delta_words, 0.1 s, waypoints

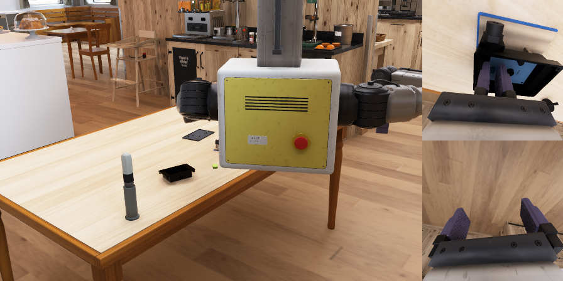R 588 504 1499, 0 100 0, 22 0 98, 94. L 72 677 1881, -1 100 0, 38 0 92, 14. Base. Camera 733, -1 34 94, 100 3 0

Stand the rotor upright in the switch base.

R up 1 tipaway 0 L left 1 up 10 tipaway 1 B500500500
